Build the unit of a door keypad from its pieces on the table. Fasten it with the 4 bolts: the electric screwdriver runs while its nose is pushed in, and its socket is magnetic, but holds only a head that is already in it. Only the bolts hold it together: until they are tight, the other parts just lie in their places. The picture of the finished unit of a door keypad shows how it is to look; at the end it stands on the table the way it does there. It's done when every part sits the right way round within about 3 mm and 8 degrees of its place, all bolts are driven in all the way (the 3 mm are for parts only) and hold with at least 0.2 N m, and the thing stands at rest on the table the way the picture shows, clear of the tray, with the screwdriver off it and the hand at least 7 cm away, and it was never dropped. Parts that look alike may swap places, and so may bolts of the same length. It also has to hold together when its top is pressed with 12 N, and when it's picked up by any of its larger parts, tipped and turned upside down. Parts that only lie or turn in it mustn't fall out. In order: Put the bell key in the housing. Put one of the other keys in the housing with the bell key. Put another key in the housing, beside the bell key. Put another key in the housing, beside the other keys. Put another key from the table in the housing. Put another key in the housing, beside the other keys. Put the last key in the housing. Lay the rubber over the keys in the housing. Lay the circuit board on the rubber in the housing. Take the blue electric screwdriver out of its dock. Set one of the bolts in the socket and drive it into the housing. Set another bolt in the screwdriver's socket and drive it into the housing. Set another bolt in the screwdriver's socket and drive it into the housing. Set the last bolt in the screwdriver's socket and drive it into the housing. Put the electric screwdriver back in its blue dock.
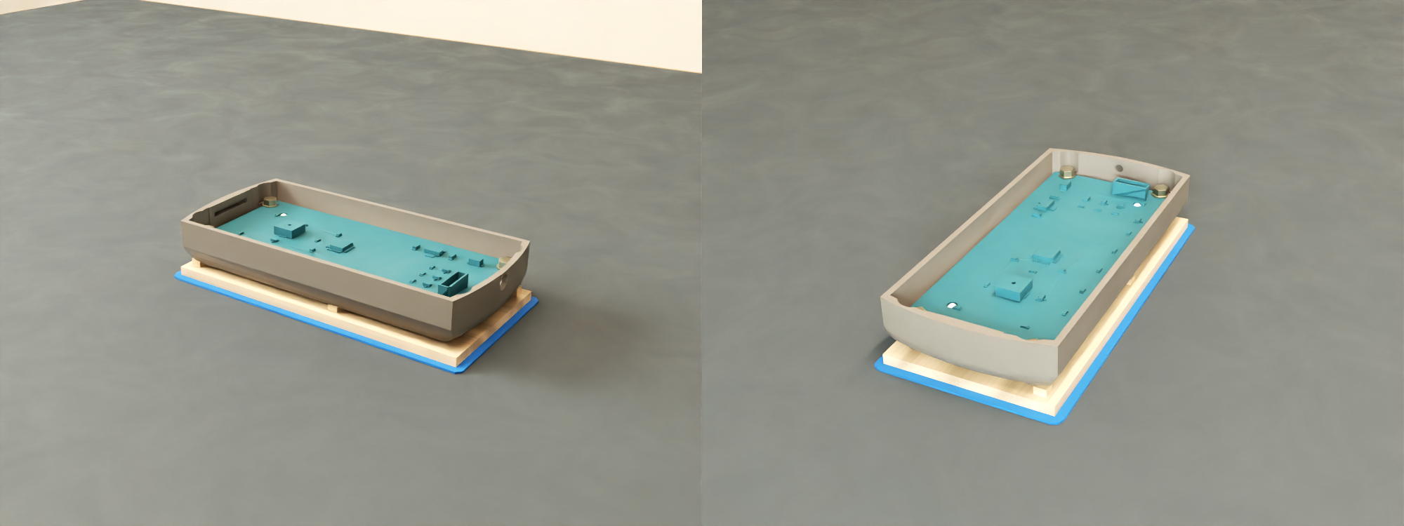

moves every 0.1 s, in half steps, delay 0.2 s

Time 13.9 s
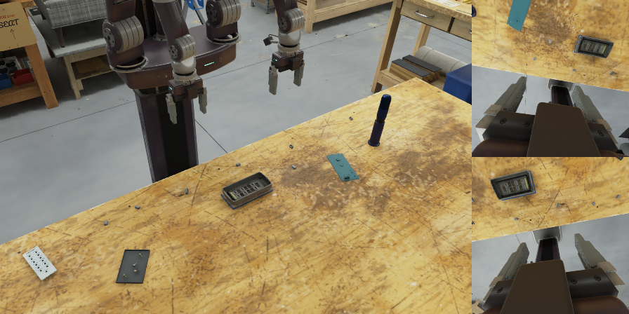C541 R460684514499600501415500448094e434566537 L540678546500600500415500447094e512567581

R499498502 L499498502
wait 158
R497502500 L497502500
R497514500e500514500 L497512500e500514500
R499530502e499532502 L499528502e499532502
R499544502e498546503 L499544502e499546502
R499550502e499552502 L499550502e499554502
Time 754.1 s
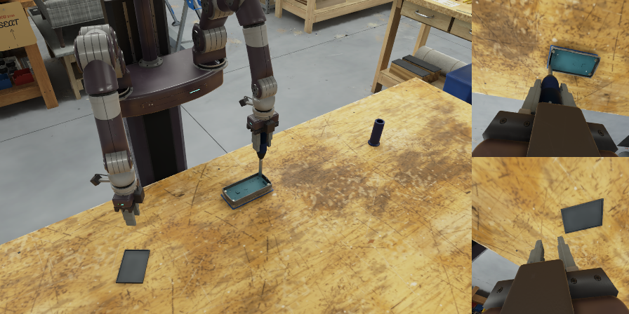C541 R420732449499600501491501400030e412611477 L520717515501600500415500447037e503598544

hold
hold
hold
hold
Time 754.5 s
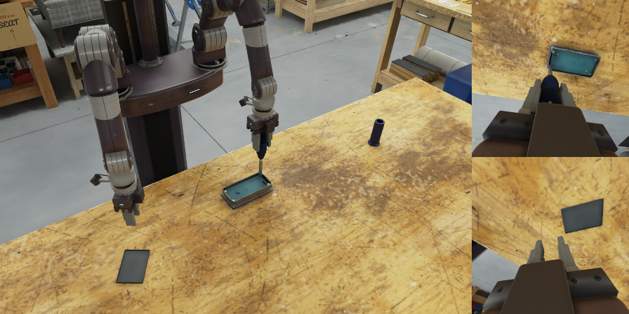C541 R420732449499600501491501400030e412611477 L520717515501600500415500447037e503598544

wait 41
R500490503 L499508504
R500466503 L500500503
R500440503 L499490502
R500420503 L498482503
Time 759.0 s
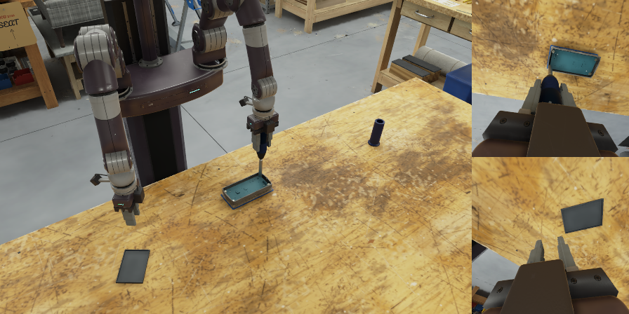C541 R420731449499600501491501400030e412611478 L520717515501600500415500447037e503598544

R500416503 L497474500
R500432503 L496454492
R498458503 L492448477
R497480500 L487448446
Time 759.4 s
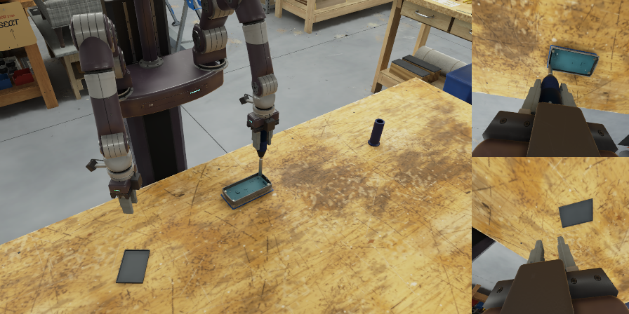C541 R420716449500600500491500400030e410599485 L520714515500600500415500447037e502596545

L483456424
R500500500 L482464416
L483470421
L483476441
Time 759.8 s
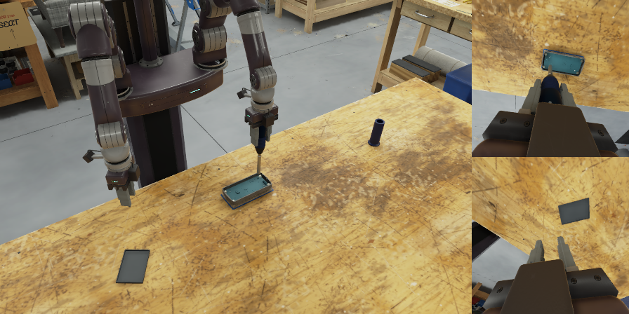C541 R420710449500600501491501400030e409596487 L518704507500600500415500447037e498593545

L487484463
R499498504 L493490485
L497496498
hold
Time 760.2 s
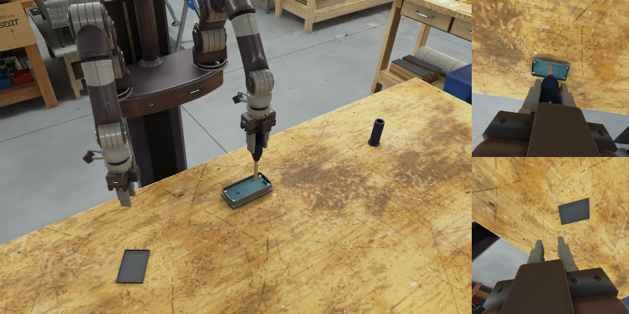C541 R420710448499600501491501400030e409596487 L514699492500600500415500447037e495595540

hold
hold
L500496503
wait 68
R500496503 L500494503
R500486503e501490498 L500484503e501490498
R499470502e501472498 L500468503e501474498
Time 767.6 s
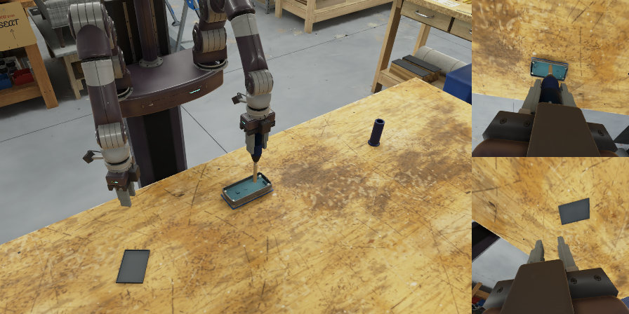C541 R420711449500600501491501400030e409596487 L513699490500600500415500447037e495595540

R499456502e501460496 L499454502e501460496
R499452504e502456497 L498450503e501454496
R499458504e502460497 L499456502e501460496
R500472503 L500470503
